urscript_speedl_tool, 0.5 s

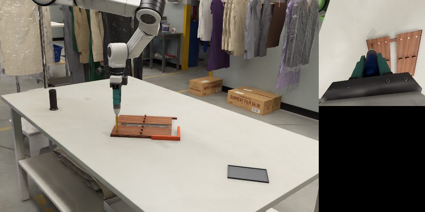R -180 475 1486, -1 100 -1, 5 1 100, 34. Base. Camera 644, 1 32 95, 100 -3 0

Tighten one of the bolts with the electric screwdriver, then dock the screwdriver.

speedl(in_tool([0.029, 0.019, -0.007, 0.12, -0.18, 0.00]), a=5)
rq_move(255)
set_base([0.000, 0.000, 0.000])
